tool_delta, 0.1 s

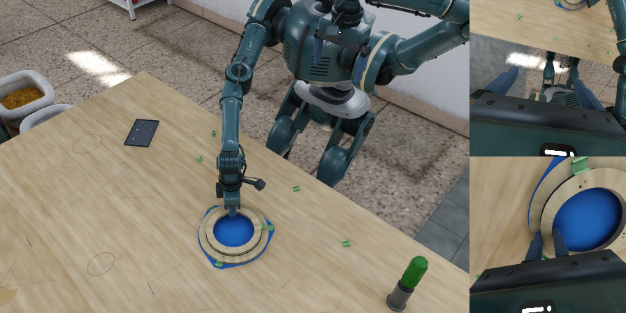R -37 973 723, 0 100 0, 5 0 -100, 21. L 237 543 830, 0 100 0, -71 0 70, 110. Base. Camera 1759, -2 72 70, 100 3 0

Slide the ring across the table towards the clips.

R500498495500500500479 B500500500
